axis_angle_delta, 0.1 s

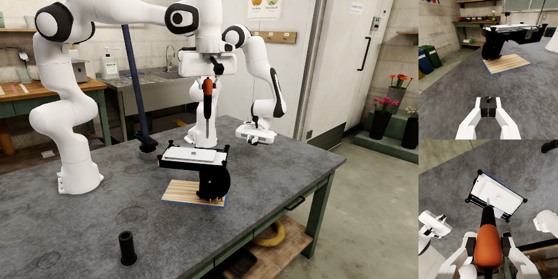R 472 19 470, 2 -1 -100, -34 -94 0, 34. L 414 355 141, 34 -93 -16, -94 -34 -2, 2. Camera 1133 -550 649, -69 60 -41, 65 76 2

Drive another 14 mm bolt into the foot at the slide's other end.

right position: 0.2 0.8 0.1; gripper: 0.0
left position: 0.1 -0.5 -0.3; gripper: 0.0
